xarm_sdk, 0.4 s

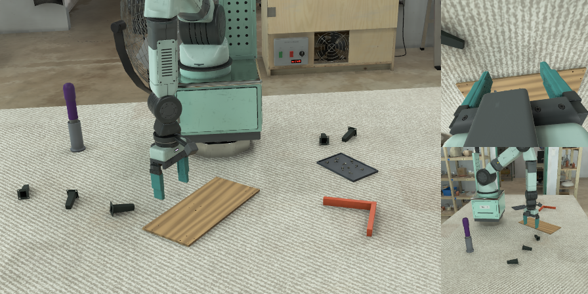R 336 -131 45, 0 0 -100, -82 57 0, 94. Camera 1819 -7 840, -91 0 -42, 3 100 -4
arm.set_servo_cartesian([336.1, -130.9, 44.7, -179.9, 0.1, -124.6])
arm.set_gripper_position(850)

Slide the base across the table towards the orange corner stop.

arm.set_servo_cartesian([339.3, -127.0, 15.8, -180.1, 0.1, -126.9])
